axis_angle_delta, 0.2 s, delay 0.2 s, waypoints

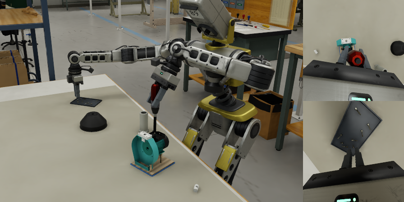R 409 -629 50, 0 0 -100, 25 97 0, 11. L 498 75 251, 50 -13 -86, -26 -97 0, 30. Base. Camera 1278 920 724, -62 -68 -38, -74 67 1

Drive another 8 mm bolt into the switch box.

right position: -0.1 -0.1 -2.3
left position: 0.0 0.0 0.1; rotation: 0.74 0.48 -0.47 0.9; gripper: 2.0
base: 0.0 0.0 0.0
